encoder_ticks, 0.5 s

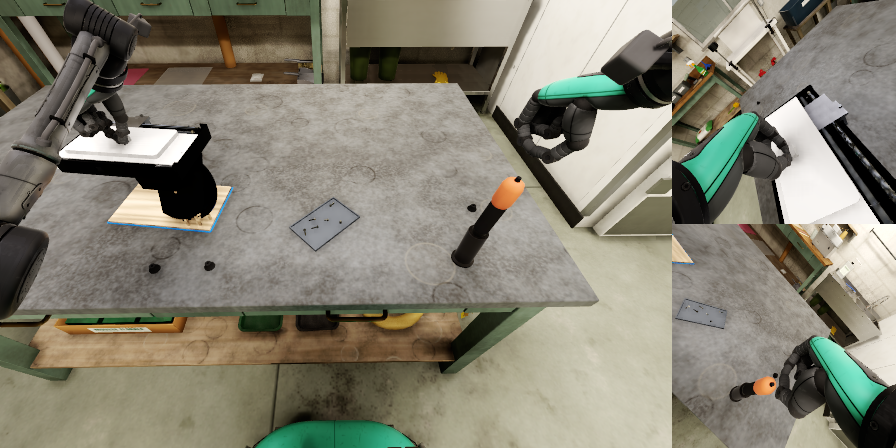R joints 58 81 -35 122 78 -72 24, 472 -289 281, 1 0 -100, 97 26 1, 0, tips 18 41 106, 19 51 107, 7 44 65, -10 42 57, -21 41 52. L joints 68 30 -30 65 4 -109 80, 627 416 213, 3 1 -100, -12 -99 -2, 0, tips 15 -43 122, 17 -53 123, 7 -45 63, -10 -43 56, -22 -42 51. Torso joints 244. Base. Camera 135 -1 532, 64 -1 -77, -1 -100 0
2707,2964,1645,3438,2937,1227,2323,0,18,41,106,19,51,107,7,44,65,-10,42,57,-21,41,52,2818,2384,1709,2786,2090,804,2953,0,15,-43,122,17,-53,123,7,-45,63,-10,-43,56,-22,-42,51,244,0,0,2048

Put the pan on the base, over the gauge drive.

2707,2964,1645,3437,2938,1227,2323,0,18,43,104,20,49,106,7,44,65,-11,42,58,-21,41,52,2803,2395,1720,2815,2099,806,2951,0,17,-53,118,19,-43,120,7,-45,63,-10,-43,56,-22,-42,51,244,0,0,2048
